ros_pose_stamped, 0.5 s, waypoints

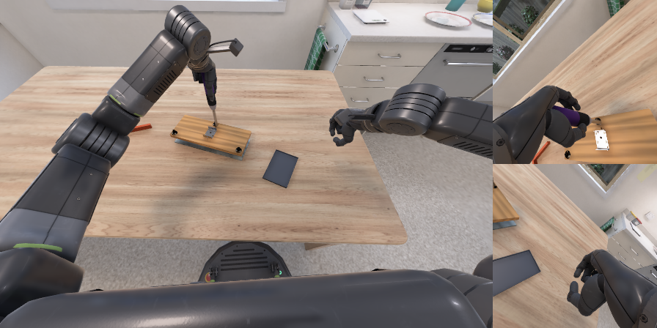R 433 -299 163, 0 0 -100, 100 0 0, 1, tips 17 35 106, 18 59 107, 6 43 74, -10 40 66, -21 39 60. L 622 84 205, -8 6 -100, -100 2 8, 30, tips 20 -24 122, 24 -68 125, 5 -70 125, -11 -44 56, -22 -42 50. Base. Head -3 53. Camera 107 -6 558, 53 -3 -85, -6 -100 0
right_pose: {position: {x: 0.4327, y: -0.2994, z: 0.1628}, orientation: {x: -0.708, y: -0.706, z: 0.001, w: 0.002}}
right_gripper: {position: 0.0013}
right_thumb: {thumb_x: 0.0175, thumb_y: 0.0348, thumb_z: 0.1062}
right_index: {index_x: 0.0183, index_y: 0.0588, index_z: 0.1075}
right_middle: {middle_x: 0.0061, middle_y: 0.0433, middle_z: 0.0741}
right_ring: {ring_x: -0.0095, ring_y: 0.0403, ring_z: 0.0655}
right_little: {little_x: -0.0214, little_y: 0.0393, little_z: 0.0597}
left_pose: {position: {x: 0.6218, y: 0.0839, z: 0.2054}, orientation: {x: 0.698, y: -0.715, z: -0.047, w: 0.007}}
left_gripper: {position: 0.0298}
left_thumb: {thumb_x: 0.0201, thumb_y: -0.0240, thumb_z: 0.1221}
left_index: {index_x: 0.0241, index_y: -0.0680, index_z: 0.1251}
left_middle: {middle_x: 0.0051, middle_y: -0.0695, middle_z: 0.1250}
left_ring: {ring_x: -0.0110, ring_y: -0.0440, ring_z: 0.0564}
left_little: {little_x: -0.0222, little_y: -0.0416, little_z: 0.0504}
base: {forward: 0.0000, left: 0.0000, turn_left: 0.000}
head: {pan: -0.059, tilt: 0.922}

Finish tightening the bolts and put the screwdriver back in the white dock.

right_pose: {position: {x: 0.4331, y: -0.2993, z: 0.1624}, orientation: {x: -0.708, y: -0.706, z: 0.002, w: 0.002}}
right_thumb: {thumb_x: 0.0176, thumb_y: 0.0349, thumb_z: 0.1060}
right_index: {index_x: 0.0181, index_y: 0.0590, index_z: 0.1075}
right_middle: {middle_x: 0.0061, middle_y: 0.0432, middle_z: 0.0735}
right_ring: {ring_x: -0.0095, ring_y: 0.0404, ring_z: 0.0651}
right_little: {little_x: -0.0213, little_y: 0.0393, little_z: 0.0598}
left_pose: {position: {x: 0.6219, y: 0.0839, z: 0.2035}, orientation: {x: 0.698, y: -0.715, z: -0.047, w: 0.008}}
left_gripper: {position: 0.0295}
left_thumb: {thumb_x: 0.0201, thumb_y: -0.0239, thumb_z: 0.1230}
left_index: {index_x: 0.0241, index_y: -0.0684, index_z: 0.1251}
left_middle: {middle_x: 0.0051, middle_y: -0.0696, middle_z: 0.1249}
left_ring: {ring_x: -0.0110, ring_y: -0.0441, ring_z: 0.0554}
left_little: {little_x: -0.0217, little_y: -0.0416, little_z: 0.0505}
